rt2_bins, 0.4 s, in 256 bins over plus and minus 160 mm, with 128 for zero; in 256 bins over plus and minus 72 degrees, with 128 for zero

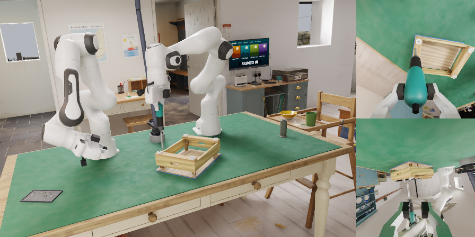R 396 -397 154, 0 87 -49, -99 7 13, 19. L 462 -131 335, 0 0 -100, -71 71 0, 35. Camera 1746 -580 650, -89 37 -27, 40 91 -6

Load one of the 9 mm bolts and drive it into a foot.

0 134 57 111 96 135 120 215 128 128 126 128 128 128 176
